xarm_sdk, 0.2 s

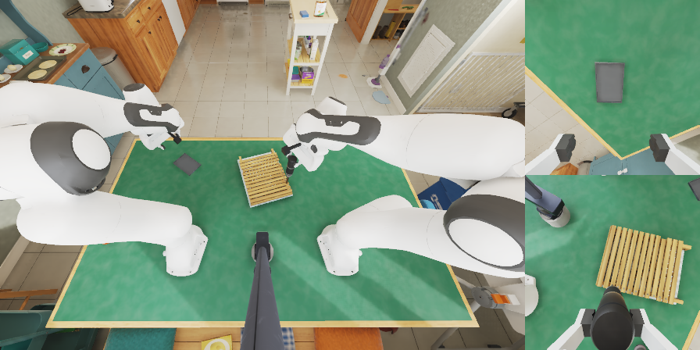R 343 -133 1029, -23 41 -89, 87 50 1, 36. L 479 450 999, 0 0 -100, -82 57 0, 80. Head 0 60. Camera -93 0 1656, 50 0 -87, 0 -100 0
right.set_servo_cartesian([342.7, -133.1, 1029.3, 179.6, -27.7, 120.1])
right.set_gripper_position(381)
left.set_servo_cartesian([479.4, 449.8, 999.3, 180.0, 0.2, -125.0])
left.set_gripper_position(849)
head.move(-0.1, 60.0)

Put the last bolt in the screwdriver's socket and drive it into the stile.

right.set_servo_cartesian([341.7, -134.2, 1028.3, 179.7, -27.9, 120.1])
right.set_gripper_position(280)
head.move(-0.1, 60.1)
